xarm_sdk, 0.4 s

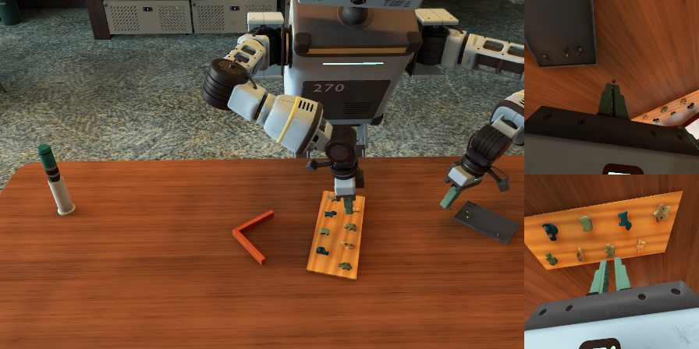R 485 -35 81, 0 20 -98, -99 17 3, 12. L 448 244 57, 1 -29 -96, 56 -79 25, 2. Base. Camera 1353 -278 893, -78 1 -63, 2 100 0
right.set_servo_cartesian([485.4, -35.0, 81.3, 178.2, 11.4, -100.1])
right.set_gripper_position(95)
left.set_servo_cartesian([448.3, 243.9, 56.5, 165.6, 8.9, 33.0])
left.set_gripper_position(14)
base.move(0.0, 0.0, 0.0)

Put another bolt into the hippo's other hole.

right.set_servo_cartesian([485.3, -39.5, 90.6, 178.1, 16.0, -97.7])
left.set_servo_cartesian([455.8, 204.2, 60.9, 158.1, 2.4, 7.7])
left.set_gripper_position(0)
